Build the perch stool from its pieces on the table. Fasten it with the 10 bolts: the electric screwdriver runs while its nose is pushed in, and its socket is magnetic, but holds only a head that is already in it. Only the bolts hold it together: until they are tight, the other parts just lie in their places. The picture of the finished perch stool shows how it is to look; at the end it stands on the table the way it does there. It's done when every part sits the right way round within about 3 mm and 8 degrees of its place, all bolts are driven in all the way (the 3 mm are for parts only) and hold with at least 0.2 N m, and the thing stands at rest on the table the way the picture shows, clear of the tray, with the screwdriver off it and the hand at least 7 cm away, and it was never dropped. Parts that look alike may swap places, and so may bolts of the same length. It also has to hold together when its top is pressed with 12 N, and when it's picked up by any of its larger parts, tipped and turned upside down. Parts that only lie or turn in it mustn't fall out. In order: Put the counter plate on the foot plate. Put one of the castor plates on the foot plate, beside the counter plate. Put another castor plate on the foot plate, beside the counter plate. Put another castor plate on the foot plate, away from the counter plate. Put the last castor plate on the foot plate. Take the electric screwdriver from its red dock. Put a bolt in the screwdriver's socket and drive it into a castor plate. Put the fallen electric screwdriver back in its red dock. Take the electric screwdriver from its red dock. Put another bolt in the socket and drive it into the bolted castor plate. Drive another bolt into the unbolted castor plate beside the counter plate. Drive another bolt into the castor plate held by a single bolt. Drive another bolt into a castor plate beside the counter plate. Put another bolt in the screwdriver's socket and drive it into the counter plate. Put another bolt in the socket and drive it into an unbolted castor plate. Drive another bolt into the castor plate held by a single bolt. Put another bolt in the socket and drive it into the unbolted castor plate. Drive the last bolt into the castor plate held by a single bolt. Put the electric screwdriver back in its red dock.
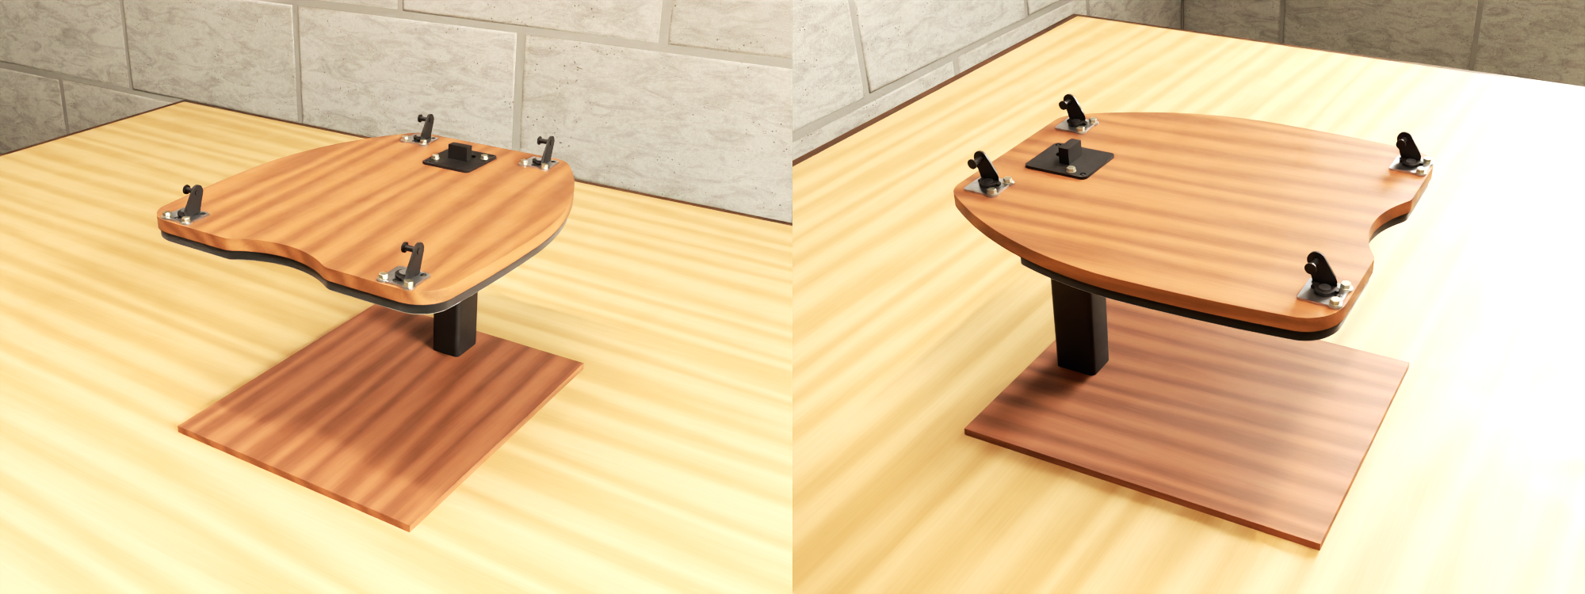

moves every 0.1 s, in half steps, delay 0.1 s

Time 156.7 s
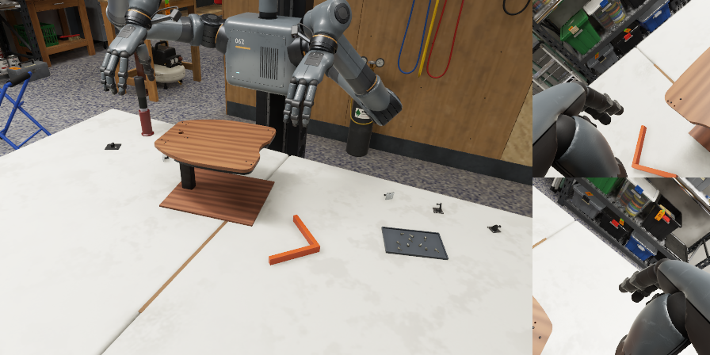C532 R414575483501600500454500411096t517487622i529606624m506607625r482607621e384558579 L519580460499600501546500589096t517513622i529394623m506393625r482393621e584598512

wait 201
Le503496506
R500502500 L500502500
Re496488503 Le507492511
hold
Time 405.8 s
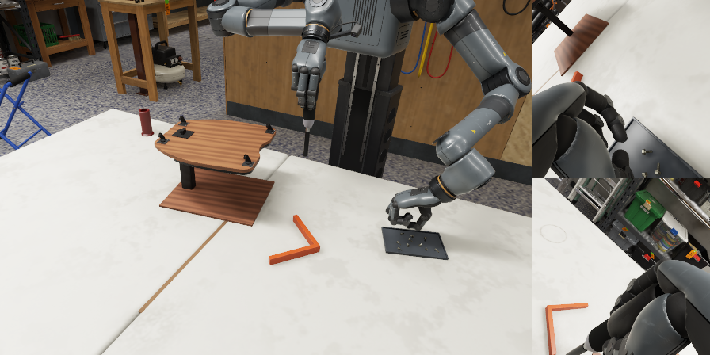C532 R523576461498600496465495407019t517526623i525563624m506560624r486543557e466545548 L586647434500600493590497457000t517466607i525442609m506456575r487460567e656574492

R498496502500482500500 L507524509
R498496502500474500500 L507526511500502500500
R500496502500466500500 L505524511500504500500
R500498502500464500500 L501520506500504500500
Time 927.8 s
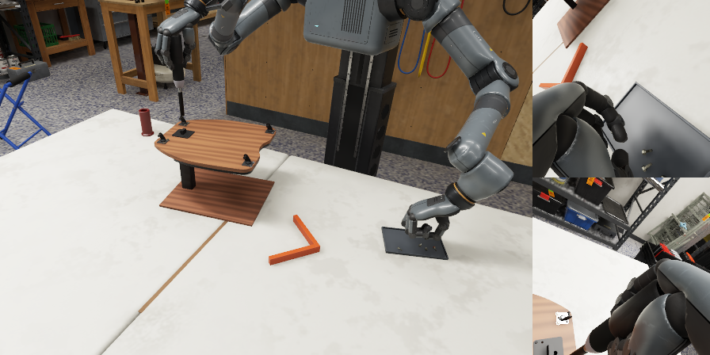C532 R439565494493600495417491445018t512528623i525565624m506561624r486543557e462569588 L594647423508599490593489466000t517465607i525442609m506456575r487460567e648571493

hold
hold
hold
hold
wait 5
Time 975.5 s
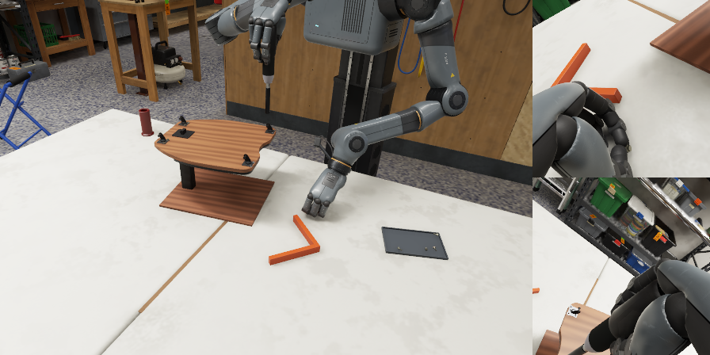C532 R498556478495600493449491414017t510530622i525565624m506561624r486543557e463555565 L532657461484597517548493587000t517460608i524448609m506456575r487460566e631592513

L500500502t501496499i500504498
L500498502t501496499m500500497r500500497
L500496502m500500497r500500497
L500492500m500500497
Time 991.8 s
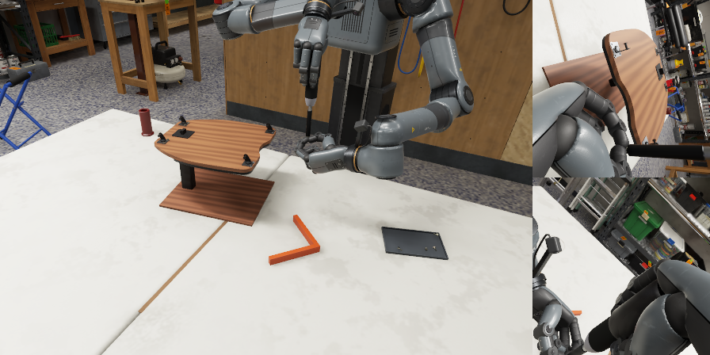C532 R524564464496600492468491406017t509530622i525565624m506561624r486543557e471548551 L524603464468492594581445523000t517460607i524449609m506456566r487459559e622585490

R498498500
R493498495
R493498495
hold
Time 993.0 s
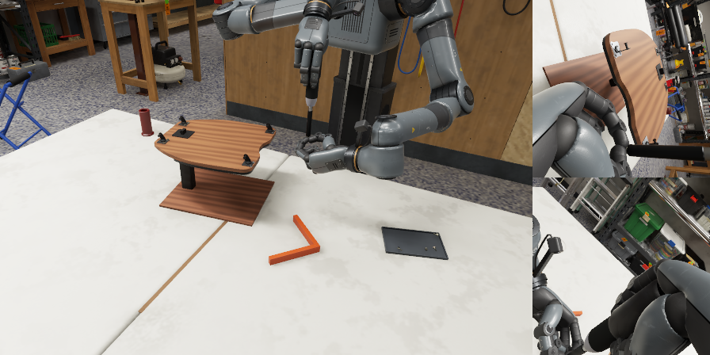C532 R524564463496600492473491404017t510530622i525565624m506561624r486543557e469548553 L524603464468492594581445523000t517460607i524449609m506456566r487459559e622585490

R498500502500464500500
R498500500500464500500
R498498500500464500500
R500498500500464500500
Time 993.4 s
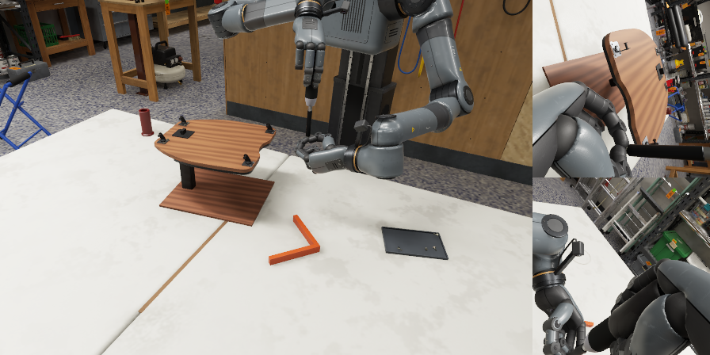C532 R524564463498600491501491400017t510530622i525565624m506560624r486543557e465548557 L524603464468492594581445523000t517460607i524449609m506456566r487459559e622585490

R500500500500464498500
R498498502500464498500
R498498502500464500500
R500500500500464500500
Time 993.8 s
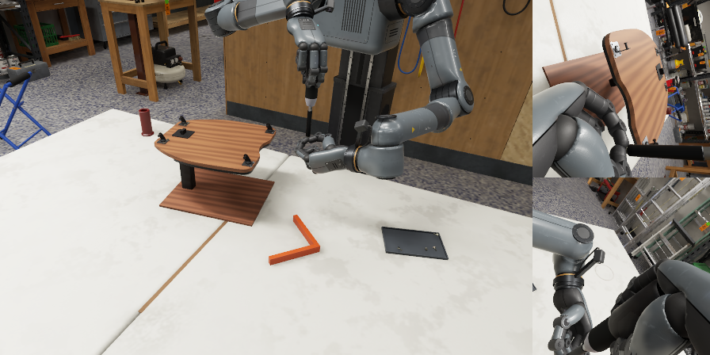C532 R524564463501600491529491405017t510530622i525566624m506561624r486543557e463548560 L524603464468492594581445523000t517460607i524449609m506456566r487459559e622585490

R500500500500464500500
R500500500500464500500
R498498500500466500500
R498498500502464500500
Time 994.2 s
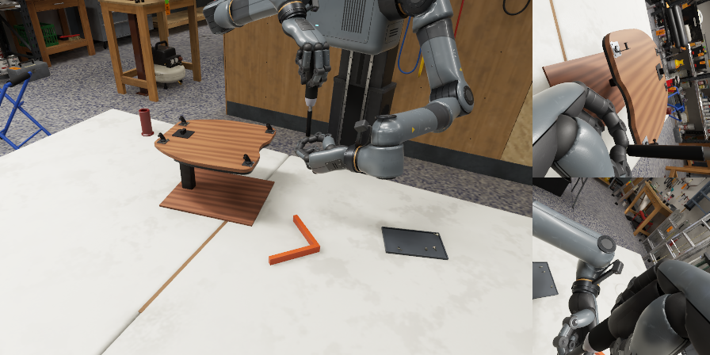C532 R524564463503600492554491416017t510530622i525566624m506561624r486543557e462546560 L524603464468492594581445523000t517460607i524449609m506456566r487459559e622585490

R500498500502464500500
R500500500500464500500
R500500500500464500500
R500498500502464500500
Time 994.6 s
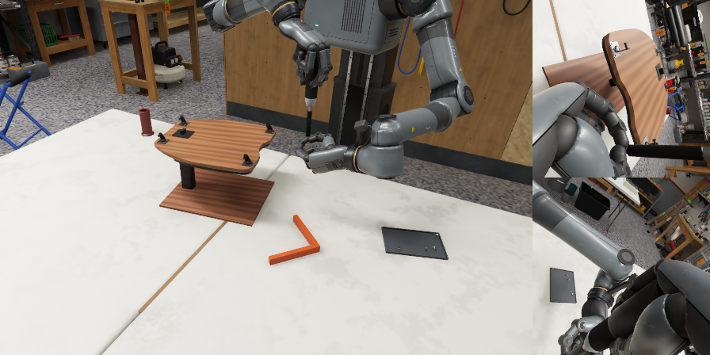C532 R524564463506600493575491434017t510530622i525566624m506560624r486543557e463544557 L524603464468492594581445523000t517460607i524449609m506456566r487459559e622585490

R500498500502464500500
R500498500500464500500
R500500500500464500500
R500500500502464500500
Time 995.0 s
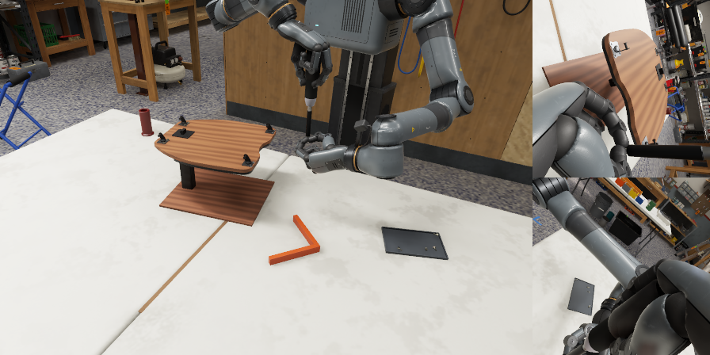C532 R524564463508600495590491458017t510530622i525566624m506560624r486543557e467543553 L524603464468492594581445523000t517460607i524449609m506456566r487459559e622585490

R500500500502464500500
R502500500500466500500
R502500500500466502500
R500500502502476502500
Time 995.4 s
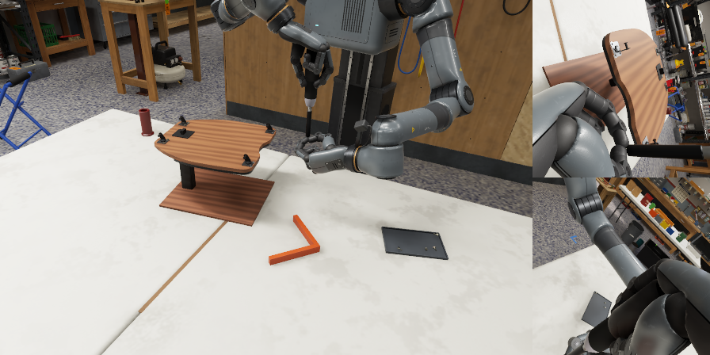C532 R525565463509600497598491484017t510530622i525566624m506560623r486543557e472540547 L524603464468492594580445523000t517460607i524449609m506456566r487459559e622585490

R500500502502490500500
hold
hold
Re564584484
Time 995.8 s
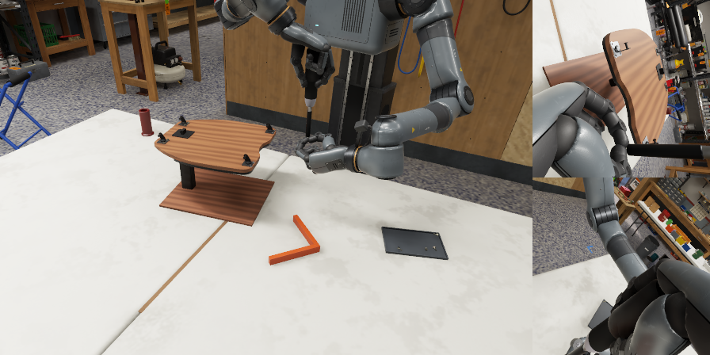C532 R525565464509600498599491492017t510530622i525566624m506560623r486543557e473540546 L524603464468492594581445523000t517460607i524449609m506456566r487459559e622585490

hold
L504502499t502497499i500503498
L500502500
L498506502t501498499i500502498m500500501
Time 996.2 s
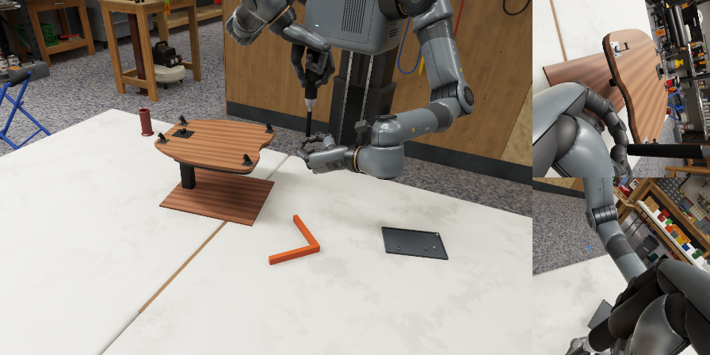C532 R525565463509600498599491491016t509530622i525565624m506561623r486543557e481551544 L524603464468492594581445523000t518460607i524449609m506456566r487459559e622585490

L500510502r500500501
L502512502m500500502r500500502
L504512500t501499500m500500502
L502510500t500499500m500500502
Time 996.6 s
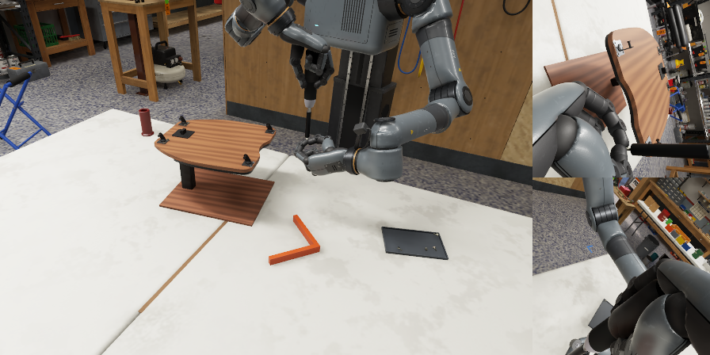C532 R524565464509600498599491491016t509530622i525565624m506560623r486543557e481551544 L524605464468492594581445523000t518460607i524449609m506456568r487459560e622585490

L500508502r500500501
Li500501500m500500501
Lm500500501r500501501
hold
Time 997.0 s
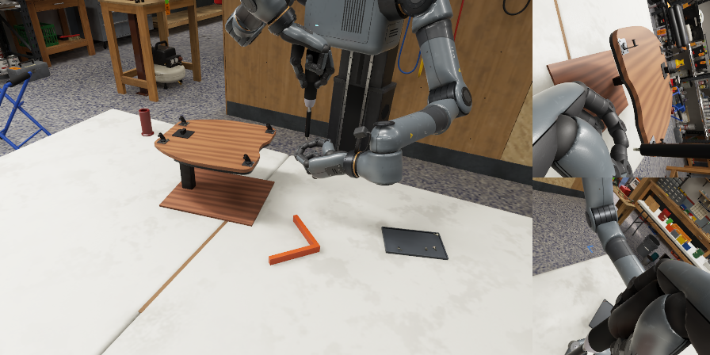C532 R524565464509600499599491491016t509530622i525565624m506560623r486543557e481550544 L524607464468492594581445523000t518460607i524450608m506456570r487459562e622585490

hold
Lr500500501
hold
hold
Lm500500501
hold
L500500500
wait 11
R496490501
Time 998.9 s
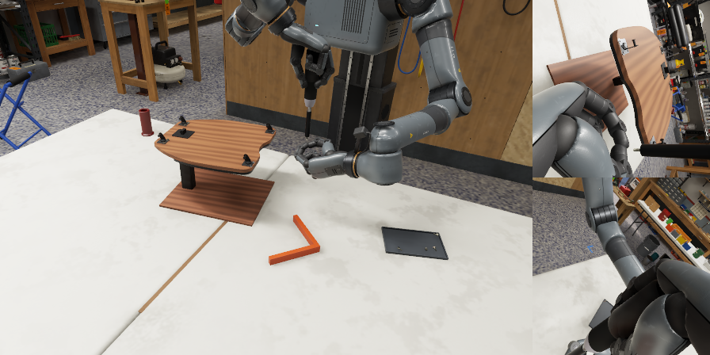C532 R524565464509600499599491491016t509530622i525565624m506560623r486543557e481550544 L524607464468492594581445523000t518460607i524450608m506456571r487459563e622585490

R490478503500502500500e481478504 Lt499502500i500497500m500500502r500500501
R473472505500510500500 L502506500t500505500i501493500m500500503r500500503
R448478512500518500500e463492526 L504522497t500506500i501492500m500500504r500501504
R425486517500522500500 L509530491492504503500
